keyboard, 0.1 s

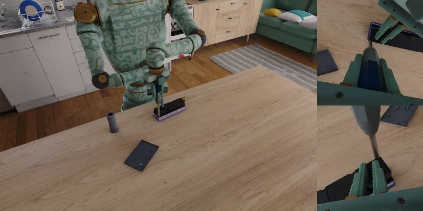R -26 685 846, 15 57 -81, -98 0 -18, 10. L -34 577 807, 0 100 2, 86 -1 51, 29. Base. Camera 1517, -3 63 78, 100 5 0

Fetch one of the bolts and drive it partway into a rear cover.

R> f1 L> r2 x29
